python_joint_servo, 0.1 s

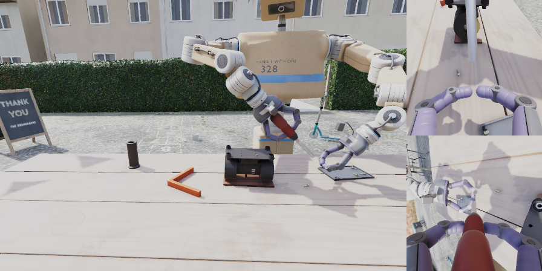R joints 89 26 -104 74 -39 31 -123, 475 -65 171, -3 71 -71, 3 -71 -71, 23, tips 0 -21 130, 0 19 130. L joints 73 10 -101 41 -45 39 128, 474 44 57, -9 -70 -71, -100 6 7, 4, tips 0 11 130, 0 -10 130. Torso joints 507. Base. Camera 1154 -297 366, -96 -7 -28, -7 100 -2
right.servo_j([1.557, 0.458, -1.808, 1.295, -0.682, 0.544, -2.151])
right.gripper.move(0.023)
right.move_thumb(0.000, -0.021, 0.130)
right.move_index(0.000, 0.019, 0.130)
left.servo_j([1.279, 0.167, -1.761, 0.708, -0.785, 0.678, 2.237])
left.gripper.move(0.004)
left.move_thumb(0.000, 0.011, 0.130)
left.move_index(0.000, -0.010, 0.130)
torso.move(0.507)
base.move(0.000, 0.000, 0.000)

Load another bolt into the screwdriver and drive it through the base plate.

right.servo_j([1.558, 0.458, -1.808, 1.296, -0.683, 0.544, -2.150])
right.gripper.move(0.008)
right.move_thumb(0.000, -0.008, 0.124)
right.move_index(0.000, -0.004, 0.114)
left.servo_j([1.308, 0.149, -1.816, 0.692, -0.786, 0.725, 2.189])
left.gripper.move(0.008)
left.move_thumb(0.000, 0.013, 0.130)
left.move_index(0.000, -0.012, 0.130)
